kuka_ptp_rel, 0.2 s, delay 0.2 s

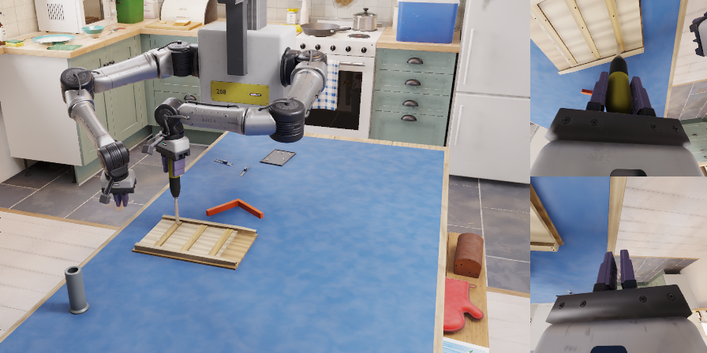R joints 84 42 -111 96 -88 79 35, 478 -251 82, -26 -9 -96, 32 -95 0, 10. L joints 81 8 -87 92 81 -92 58, 474 -68 209, 0 -1 -100, -45 -90 1, 32. Torso joints 492. Base. Camera 1868 650 877, -87 -27 -41, -30 95 0

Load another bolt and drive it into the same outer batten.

R: GRIP(9.8)
L: PTP_REL {A1 -0.06, A2 0.01, A3 -0.03, A4 0.06, A5 -0.05, A6 0.03, A7 0.05}
L: GRIP(0.0)
